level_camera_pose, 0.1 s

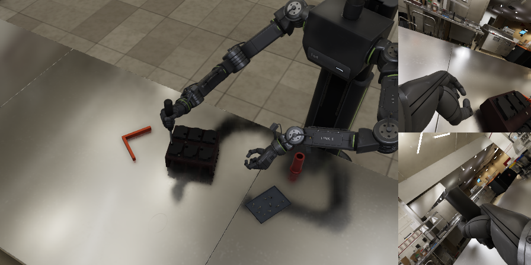R -106 1059 929, 9 -7 -99, -99 -14 -8, 0, tips 30 55 86, 16 30 60, 5 28 59, -7 25 56, -18 24 55. L 167 1187 875, -76 53 37, 31 -21 93, 2, tips 14 -29 90, 15 -50 92, 5 -36 62, -8 -34 55, -18 -33 50. Base. Camera 1326, 0 76 65, 100 0 0
R473765482509493401401486492000t500500500i500500500m500500500r500500500l500500500 L542797469424553537531479593002t500500500i500500500m500500500r500500500l500500500 B500500500

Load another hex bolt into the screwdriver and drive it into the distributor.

Rt498504497i501507486m500509488r499512487l500510483
